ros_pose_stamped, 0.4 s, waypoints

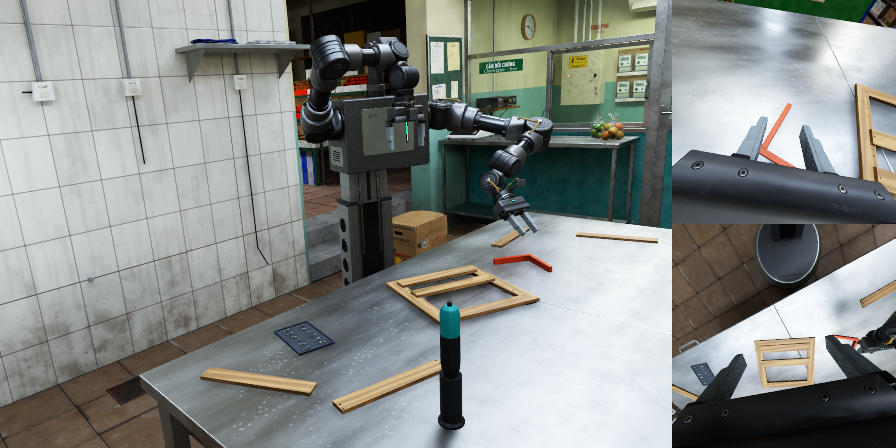R 380 -67 411, 0 0 -100, -13 99 0, 110. L 577 261 112, 76 7 -64, 10 -100 0, 45. Base. Camera 1816 -887 588, -90 35 -25, 38 92 -7
right_pose: {position: {x: 0.3803, y: -0.0666, z: 0.4109}, orientation: {x: 0.065, y: -0.998, z: 0.000, w: 0.001}}
right_gripper: {position: 0.1100}
left_pose: {position: {x: 0.5771, y: 0.2610, z: 0.1123}, orientation: {x: -0.905, y: -0.043, z: -0.422, w: 0.020}}
left_gripper: {position: 0.0453}
base: {forward: 0.0000, left: 0.0000, turn_left: 0.000}

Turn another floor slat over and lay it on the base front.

right_pose: {position: {x: 0.3807, y: -0.0608, z: 0.4112}, orientation: {x: 0.072, y: -0.997, z: 0.000, w: 0.001}}
left_pose: {position: {x: 0.5726, y: 0.2707, z: 0.1129}, orientation: {x: -0.905, y: -0.051, z: -0.422, w: 0.024}}
base: {forward: 0.0001, left: 0.0000, turn_left: 0.246}
